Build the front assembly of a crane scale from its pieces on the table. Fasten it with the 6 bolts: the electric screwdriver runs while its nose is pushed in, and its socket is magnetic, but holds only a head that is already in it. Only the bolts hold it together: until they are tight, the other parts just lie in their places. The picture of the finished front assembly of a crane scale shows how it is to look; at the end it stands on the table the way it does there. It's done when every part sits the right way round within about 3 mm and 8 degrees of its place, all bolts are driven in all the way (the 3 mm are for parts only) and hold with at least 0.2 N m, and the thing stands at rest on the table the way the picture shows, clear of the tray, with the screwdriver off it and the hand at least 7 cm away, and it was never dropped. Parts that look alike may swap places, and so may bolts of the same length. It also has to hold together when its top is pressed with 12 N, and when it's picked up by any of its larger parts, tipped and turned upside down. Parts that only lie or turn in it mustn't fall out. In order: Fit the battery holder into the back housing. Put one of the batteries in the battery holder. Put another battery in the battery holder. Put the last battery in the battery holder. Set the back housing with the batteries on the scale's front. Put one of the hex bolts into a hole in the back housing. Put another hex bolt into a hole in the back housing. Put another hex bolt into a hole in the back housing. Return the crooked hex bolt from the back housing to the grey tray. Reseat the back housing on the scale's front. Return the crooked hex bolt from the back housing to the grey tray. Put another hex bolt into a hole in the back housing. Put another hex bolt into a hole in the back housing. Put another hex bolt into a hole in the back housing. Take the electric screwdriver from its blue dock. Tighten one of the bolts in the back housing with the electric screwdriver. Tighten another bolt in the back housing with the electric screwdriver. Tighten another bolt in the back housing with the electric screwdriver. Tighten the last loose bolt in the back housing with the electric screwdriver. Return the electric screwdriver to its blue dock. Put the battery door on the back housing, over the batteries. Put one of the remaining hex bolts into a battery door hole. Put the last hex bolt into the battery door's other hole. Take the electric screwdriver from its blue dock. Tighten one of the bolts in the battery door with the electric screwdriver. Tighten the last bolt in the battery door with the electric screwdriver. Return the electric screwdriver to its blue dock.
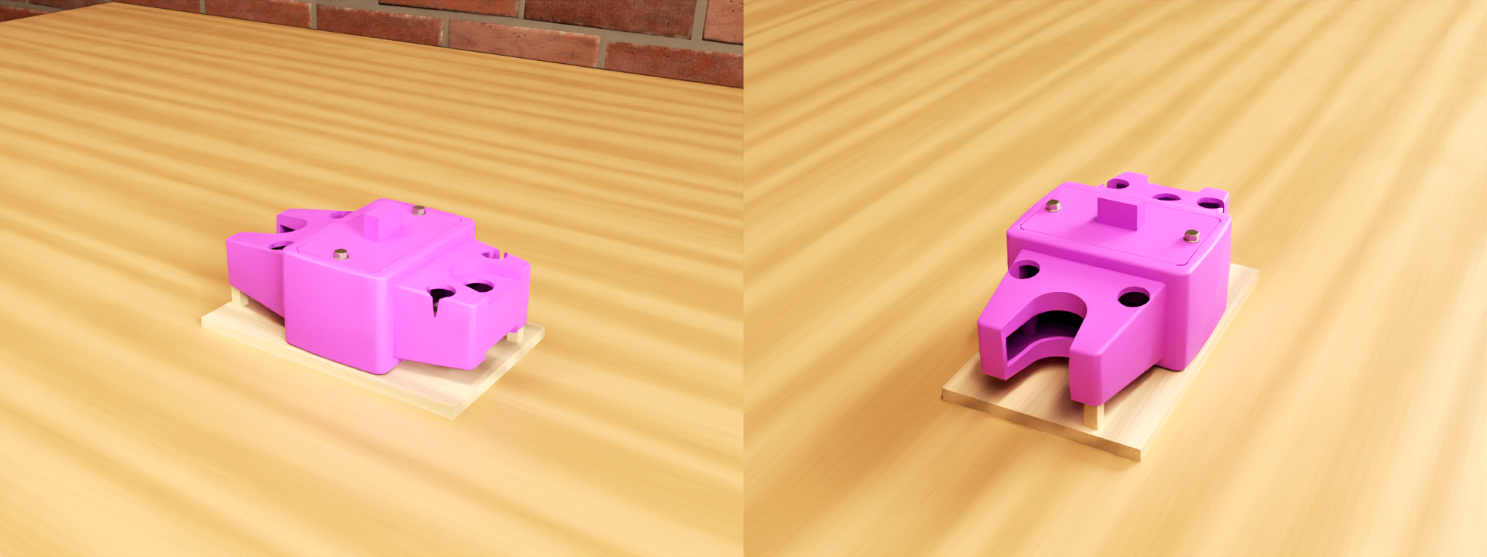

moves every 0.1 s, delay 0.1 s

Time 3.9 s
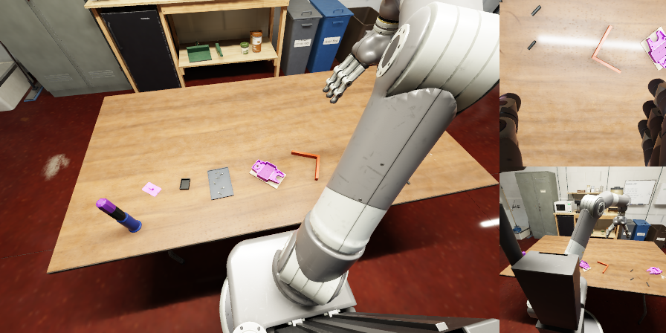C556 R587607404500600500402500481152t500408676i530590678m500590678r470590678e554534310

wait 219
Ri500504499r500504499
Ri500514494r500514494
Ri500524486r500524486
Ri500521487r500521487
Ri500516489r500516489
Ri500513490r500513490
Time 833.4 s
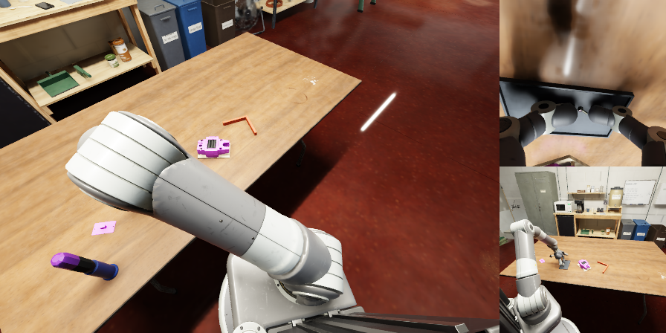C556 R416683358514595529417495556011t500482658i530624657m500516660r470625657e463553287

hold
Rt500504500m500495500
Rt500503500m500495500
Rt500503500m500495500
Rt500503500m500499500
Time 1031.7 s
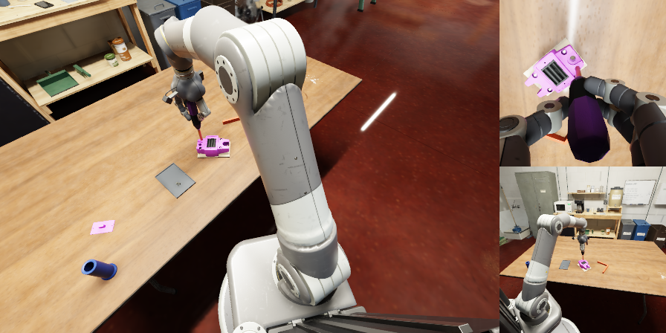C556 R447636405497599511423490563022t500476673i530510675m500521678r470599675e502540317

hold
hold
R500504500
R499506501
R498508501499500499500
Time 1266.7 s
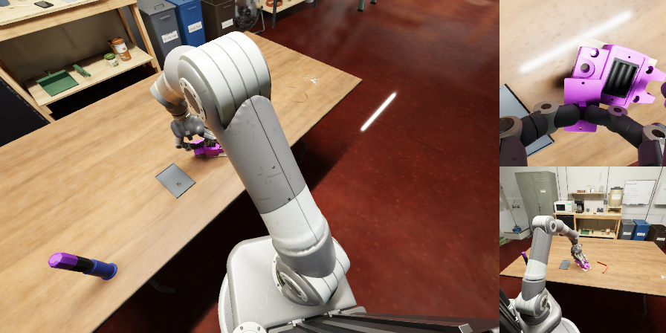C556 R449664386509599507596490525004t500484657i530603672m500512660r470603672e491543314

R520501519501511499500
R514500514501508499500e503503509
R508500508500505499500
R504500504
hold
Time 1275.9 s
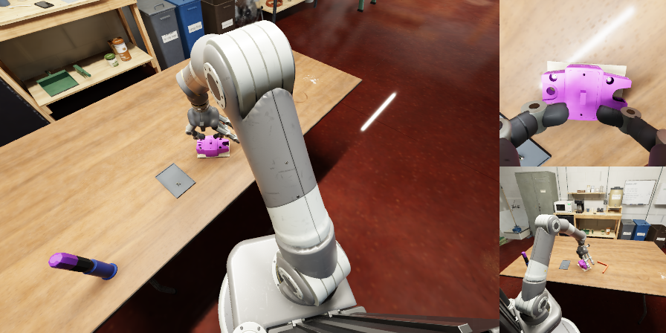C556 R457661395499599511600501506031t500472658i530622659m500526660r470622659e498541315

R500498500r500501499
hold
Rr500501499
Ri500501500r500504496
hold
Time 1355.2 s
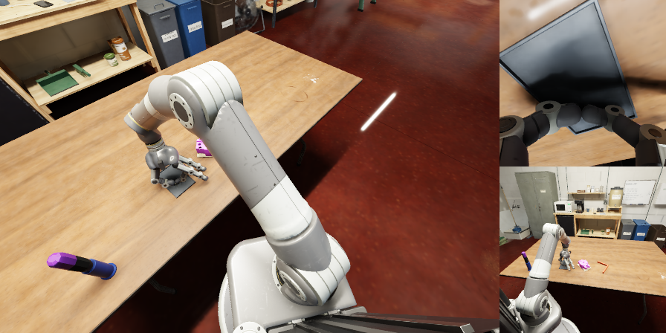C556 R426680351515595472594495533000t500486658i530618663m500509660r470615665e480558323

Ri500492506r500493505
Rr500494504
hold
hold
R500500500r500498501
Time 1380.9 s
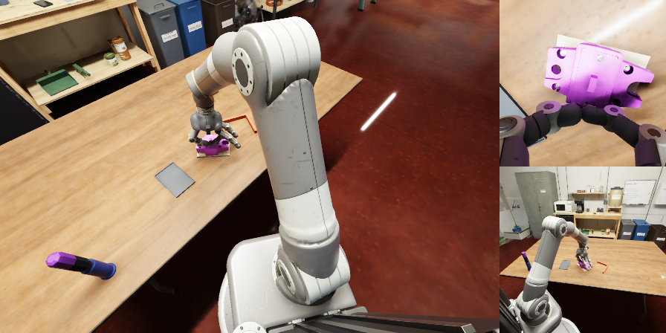C556 R457664388490599497597510521000t500487658i530618662m500508660r470618663e507541321

R501500500504500501500
R501499499504500501500
hold
hold
hold
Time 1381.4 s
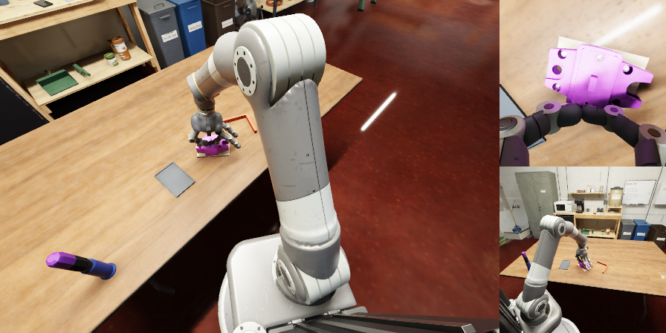C556 R457664388488599501597511522000t500487658i530618662m500508660r470618663e508539319

hold
hold
hold
hold
hold
hold
hold
hold
hold
hold
hold
R501500500
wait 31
R500502500
R500504500
Re502504499
hold
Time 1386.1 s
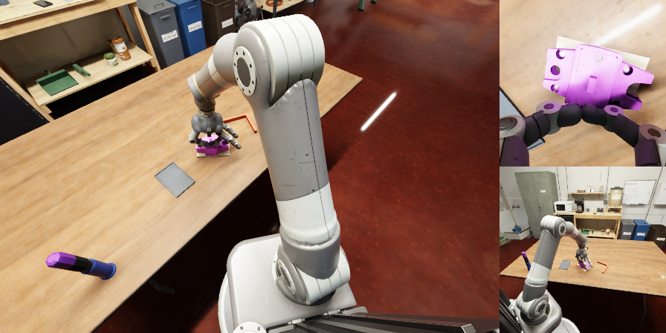C556 R457665388488599501597511522000t500487658i530618662m500508660r470618663e508539319

hold
hold
hold
hold
hold
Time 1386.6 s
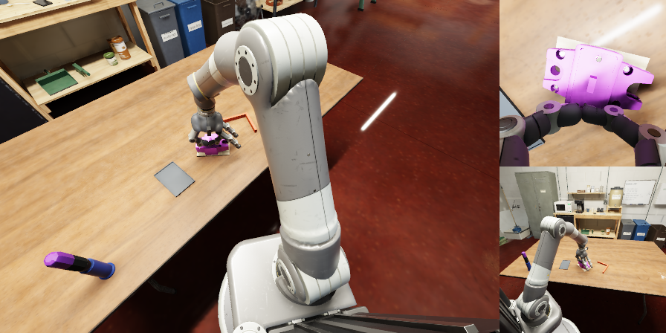C556 R457664388488599501597511522000t500487658i530618662m500508660r470618663e509539319

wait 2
R500500500499500502500
R501501501495500506500
R502501502493499509500
R503501503495499511500
R502500501497500512500
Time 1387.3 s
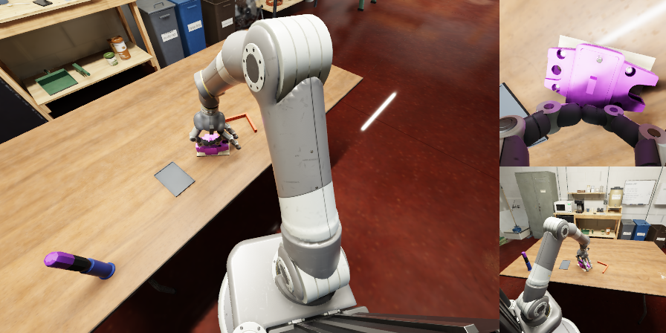C556 R457664388479598494595522522000t500487658i530618662m500508660r470618663e514541323

R503501500498501511500
R503501500498500509500
R501501500
hold
hold
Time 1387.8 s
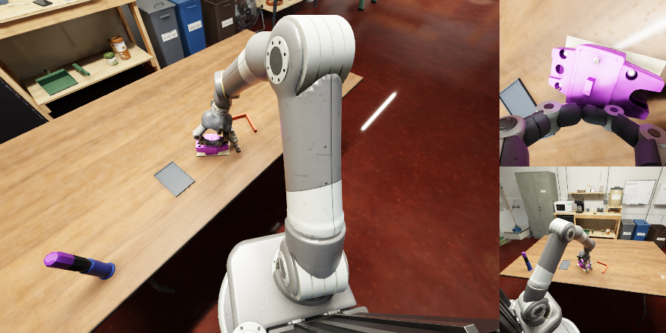C556 R457665388465593491591536521000t500487658i530618662m500508660r470618663e520541325

hold
hold
hold
hold
hold
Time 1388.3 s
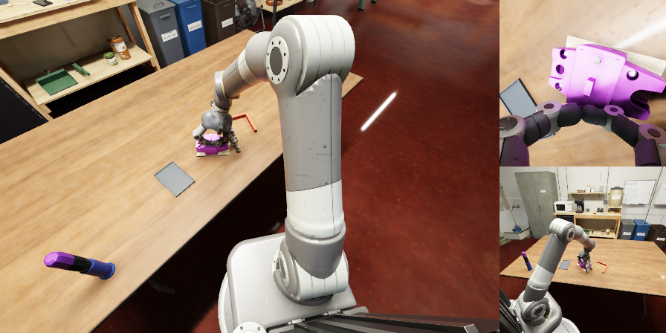C556 R457665388465593491591536521000t500487658i530618662m500508660r470618663e520541325

hold
Rm500500499
Ri500501499m500501500r500501499
Rt500499500m500503500r500502499
Rt500494500i500504497m500507500r500504497
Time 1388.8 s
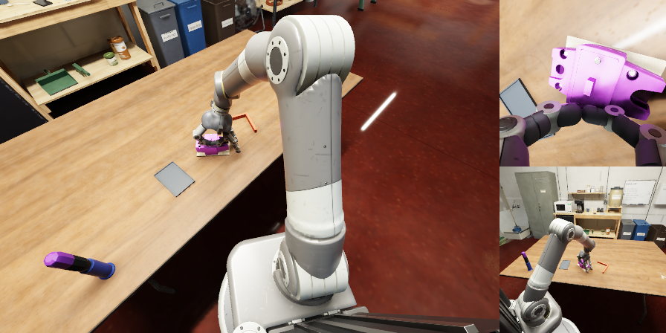C556 R457665388465593491591536521000t500487658i530618662m500509660r470618662e520541325

Rt500495500i500505496r500504497
Rr500503497
Ri500503498r500504496
hold
Rt500497500i500501499m500503500r500505496
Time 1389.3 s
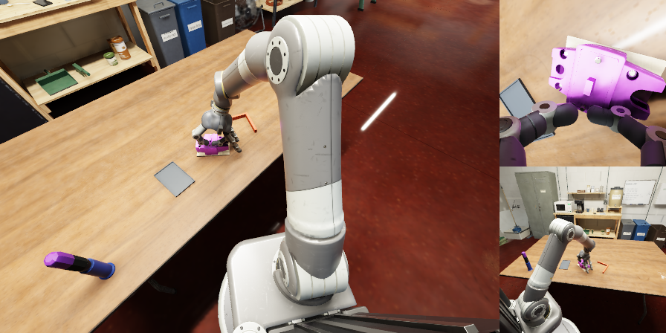C556 R457665388465593491591536521009t500482658i530624657m500515660r470621660e520541325

R500495499501501499500t500493500m500507500r500503497
R501490498502501496500r500503497
R500489496506501490500
R498491495510501484500
R497492495511501483500
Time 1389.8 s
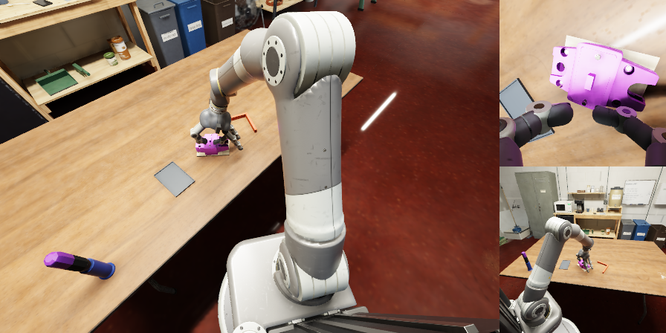C556 R458661387475597497594525521022t500476658i530624657m500522660r470624657e514537317

R498492496511501485500
R500495497508501488500
R499497497505500492500
R500499500503500496500
R500499500
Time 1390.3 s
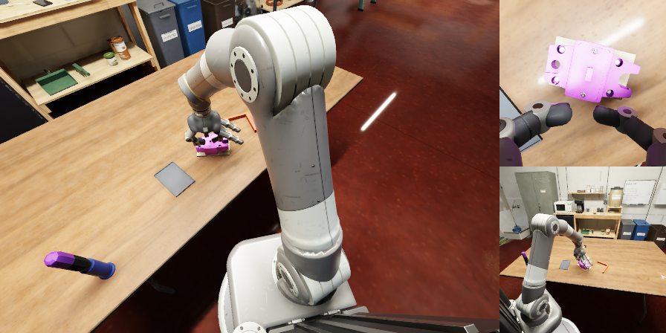C556 R458658386496599512597501522023t500476658i530625657m500522660r470625657e507535310

hold
hold
hold
hold
hold
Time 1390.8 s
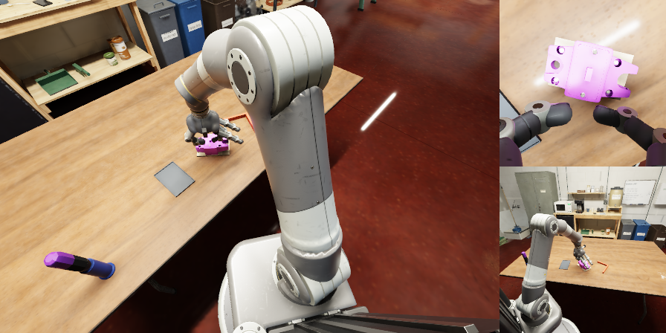C556 R458658386496599513598501522023t500476658i530625657m500522660r470625657e507535310

hold
hold
hold
hold
hold
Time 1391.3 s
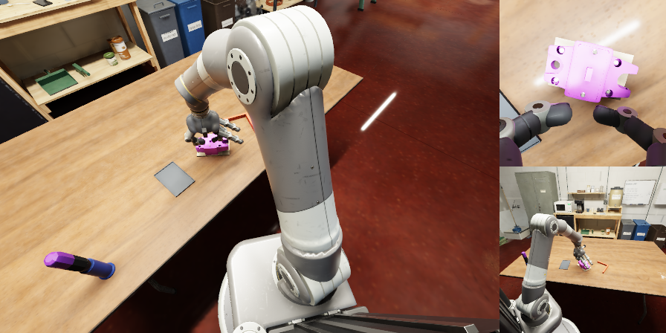C556 R458658386496599513598501522023t500476658i530625657m500522660r470625657e507535310

hold
hold
hold
hold
hold
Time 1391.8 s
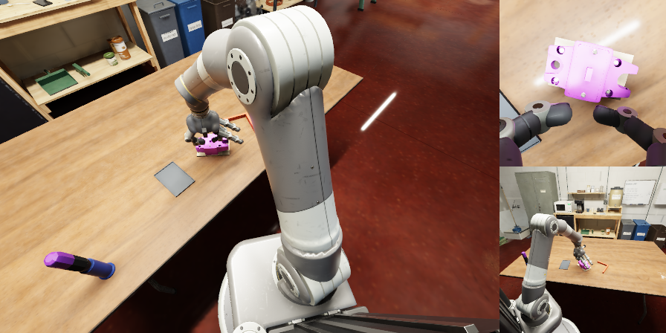C556 R458658386496599513598501522023t500476658i530625657m500522660r470625657e507535310

hold
hold
hold
hold
hold
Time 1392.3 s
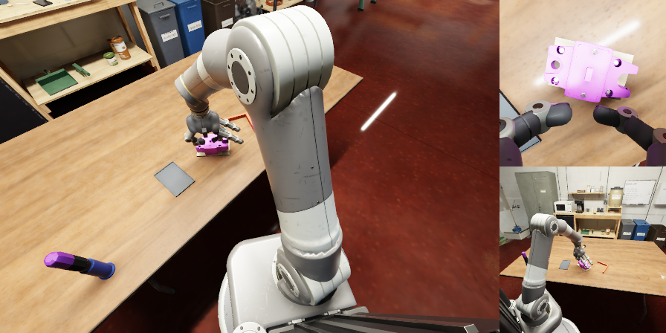C556 R458658386496599513598501522023t500476658i530625657m500522660r470625657e507535310

hold
hold
hold
hold
hold
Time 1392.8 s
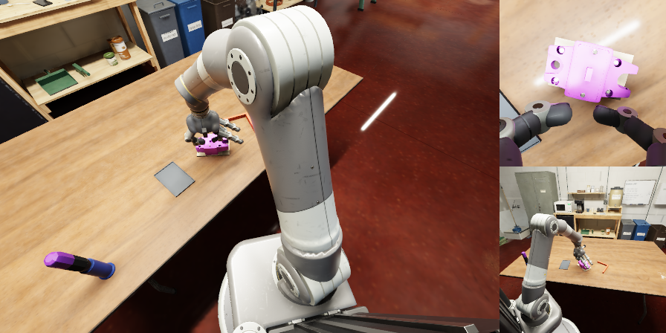C556 R458658386496599513598501522023t500476658i530625657m500522660r470625657e507535310

hold
hold
hold
hold
hold
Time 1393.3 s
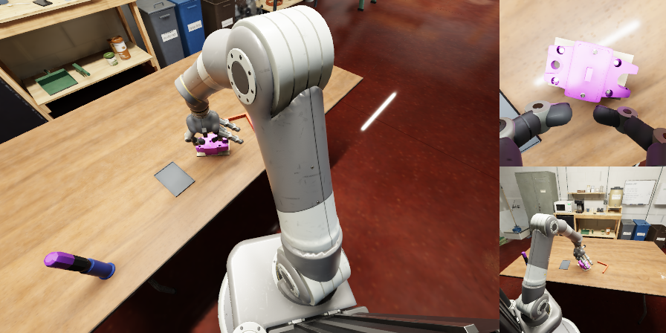C556 R458658386496599513598501522023t500476658i530625657m500522660r470625657e507535310

hold
hold
hold
hold
hold
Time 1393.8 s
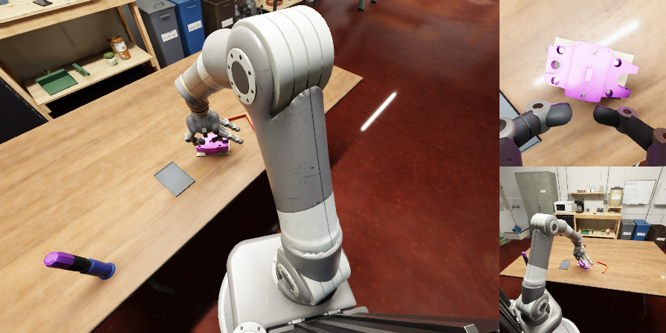C556 R458658386496599513598501522023t500476658i530625657m500522660r470625657e507535310

hold
hold
hold
hold
hold
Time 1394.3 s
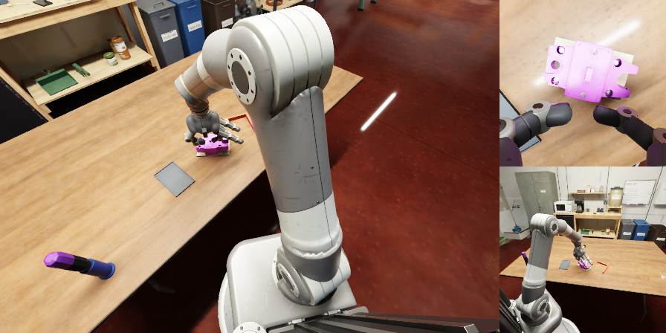C556 R458658386496599513598501522023t500476658i530625657m500522660r470625657e507535310

hold
hold
hold
hold
hold
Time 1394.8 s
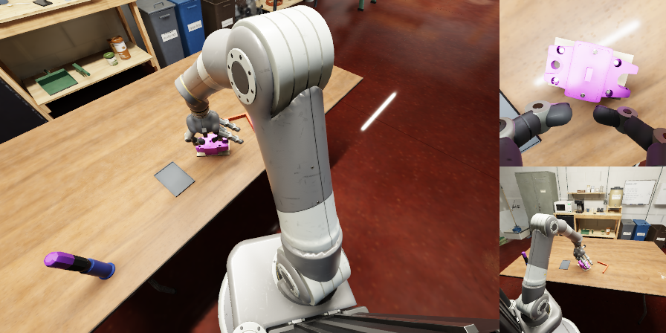C556 R458658386496599513598501522023t500476658i530625657m500522660r470625657e507535310

hold
hold
hold
hold
hold
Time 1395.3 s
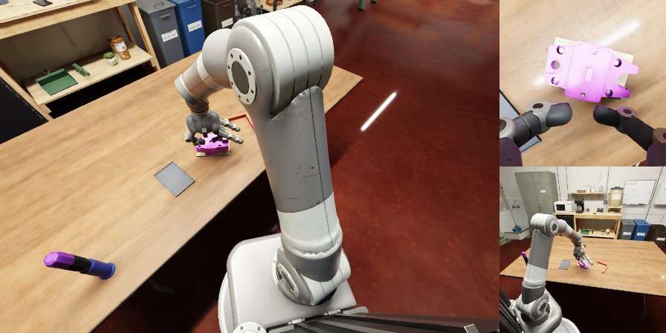C556 R458658386496599513598501522023t500476658i530625657m500522660r470625657e507535310

hold
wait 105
R498496495t500491500m500509500
R493490487499499500500t500485504m500517508
R487484476t500482514m500522518
R483480468498498499500t500475517m500520514
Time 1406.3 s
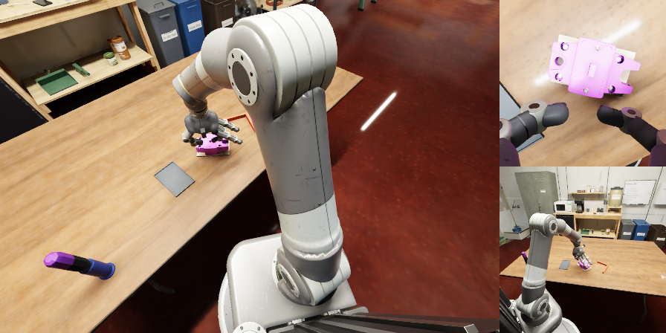C556 R456655382496599512597501523045t500466660i530625657m500534665r470625657e508533305

R480477464498497499500t500474512m500523508
R478476465498498499500t500472506m500527503
R478476465498498499500t500469501m500530501
R478476465498498500500t500469500m500523501
R479476464498498500500t500481500m500519499
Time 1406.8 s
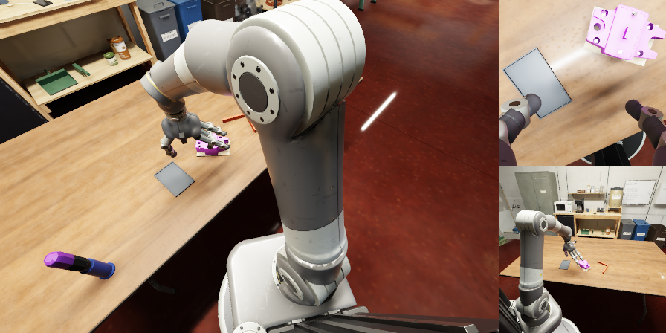C556 R445642362497599510596500527129t500424677i530625657m500576679r470625657e510528294

R479476464497497499500
R478477465497497499500t500495499
R477477465498498499500t500497499m500501500
R477477464498498499500
R477477463497498500500
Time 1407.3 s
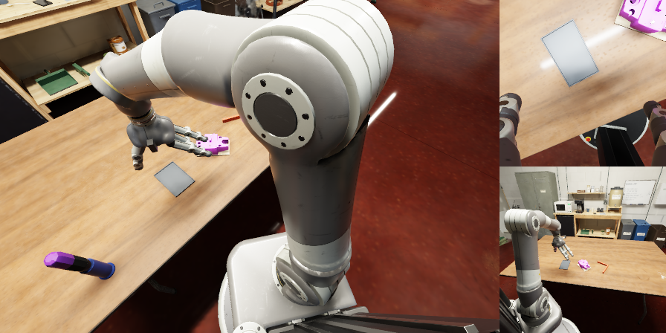C556 R434630344498600507595500530152t500408676i530625657m500591678r470625657e511527288

R478478463497497500500
R478480462498497499500
R477483461498498499500
R476486461498498499500
R475488461498497499500
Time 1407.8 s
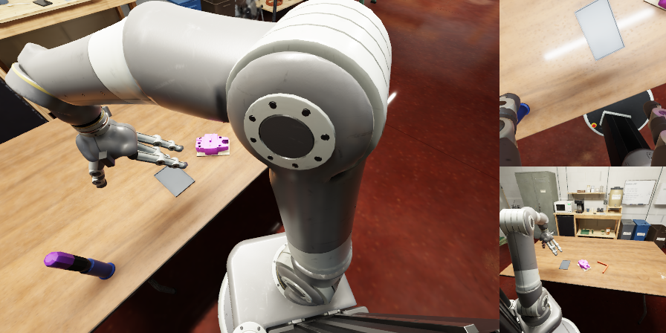C556 R420617320499600503594500535152t500407676i530625657m500591678r470625657e509526283

R474490460497497500500
R474492460497498500500
R475493459498498499500
R475494458498497499500
R475496457498497500500
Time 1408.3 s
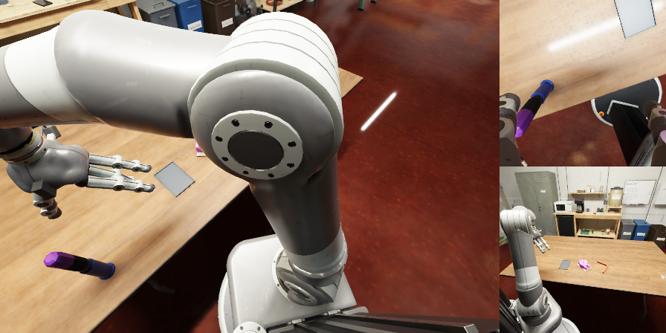C556 R406612297501600499592499539152t500407676i530625657m500591678r470625657e500529283

R476498459498497500500
R478499459498497500500
R479500464498498500500
R481500470498498500500
R486501477498498500500
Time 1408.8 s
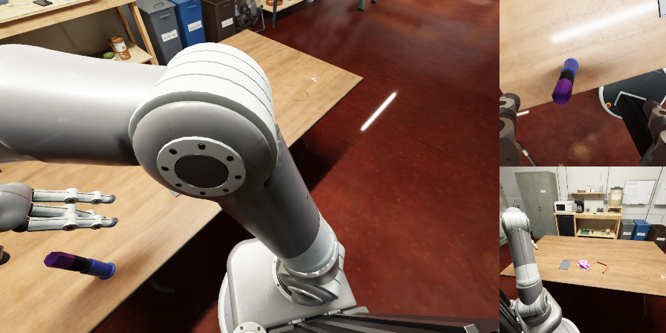C556 R393611276502600496590500543152t500407676i530625657m500591678r470625657e488534281

R492501484
R496499492
hold
hold
hold
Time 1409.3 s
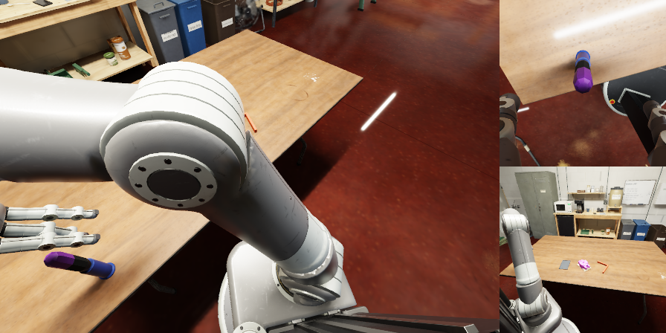C556 R390612269502600495590500545152t500407676i530625657m500591678r470625657e486535280

hold
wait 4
Ri500495504
Ri500485511
Ri500474517
Ri500472516
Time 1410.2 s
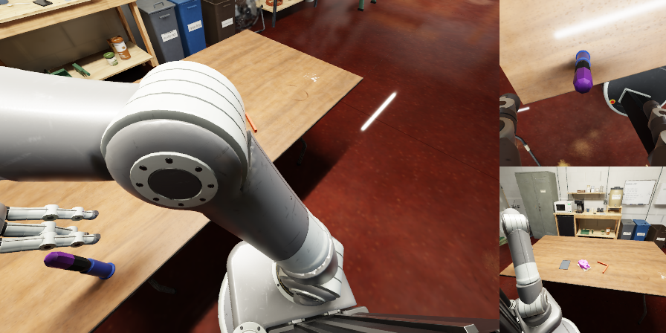C556 R390612270502600495590500545152t500407676i530615664m500591678r470625657e486535280

hold
Ri500490505
hold
hold
hold
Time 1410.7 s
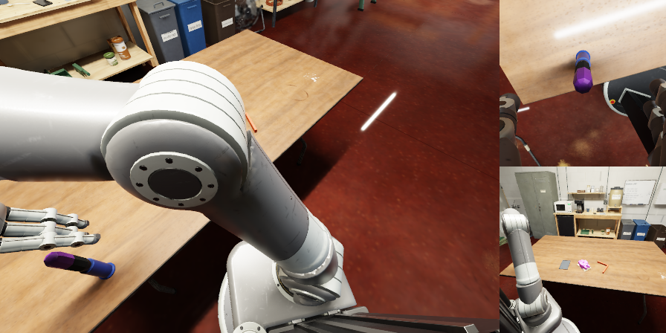C556 R390612270502600495590500545152t500407676i530590678m500591678r470625657e486535280

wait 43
R500503500t500507500i500493500m500493500
R500512500t500513500i500488500m500487500
R499520500t500512500i500489500m500488500
R499525500t500510500i500489500m500489500
R499527500t500507500i500489500m500488500
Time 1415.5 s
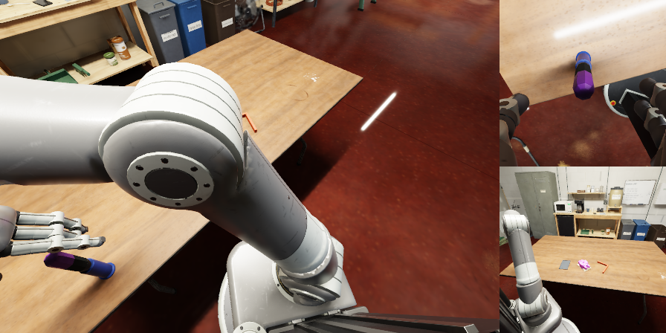C556 R390618269502600495590500545134t500420676i530578679m500577678r470625657e485536281

R500526500t500506500i500489500m500488500
R501524500t500506500i500489500m500489500e496502506
R501524500t500507500i500489500m500488500
R501524501t500508500i500489500m500488500
R501524500t500509499i500489500m500488500
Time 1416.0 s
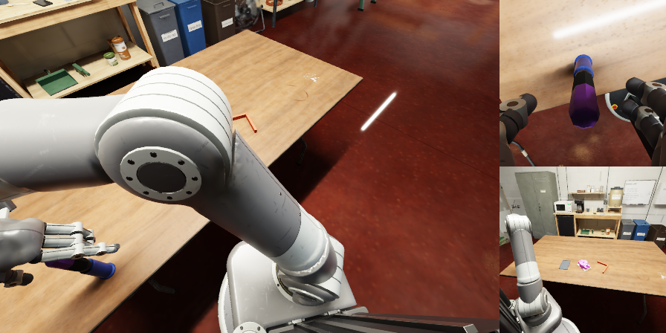C556 R390634270503600495589500545103t500431677i530558678m500557678r470625657e482538283

R501520500t500509499i500489500m500489500
R501515500t500510500i500490500m500495500
R500508499t500510500i500495500m500496500
R500503499t500511500i500497500
Rt500510500
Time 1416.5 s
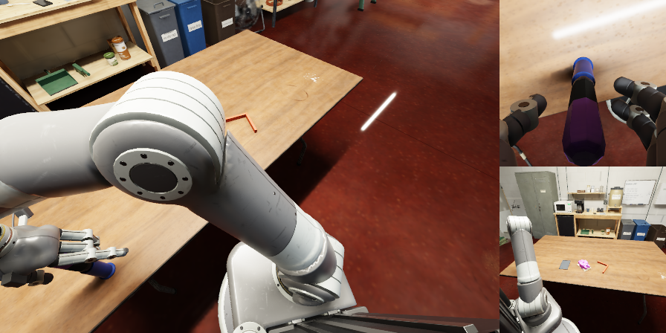C556 R390641269502600495590500545079t500444676i530547678m500547678r470625657e480539284

Rt500501500i500497500m500497500
Rt500506500i500490499m500490499r500495504
Rt500516498i500482497m500482497r500493506
Rt500529494i500475494m500475495r500492506
Rt500529492i500476494m500476494r500492506
